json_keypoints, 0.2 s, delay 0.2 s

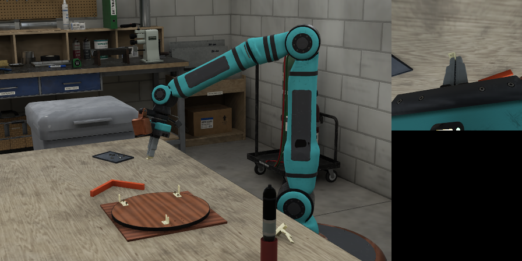R 525 -280 61, 32 9 -94, -30 95 -1, 0. Camera 1221 1724 644, -39 -89 -23, -91 41 -2
{"arm": {"points": [486.6, -290.6, 174.6, 528.0, -289.5, 61.5, 521.8, -270.0, 61.3]}}

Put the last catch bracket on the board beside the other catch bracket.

{"arm": {"points": [511.0, -202.3, 198.7, 548.2, -195.1, 84.4, 538.4, -177.3, 84.1]}}
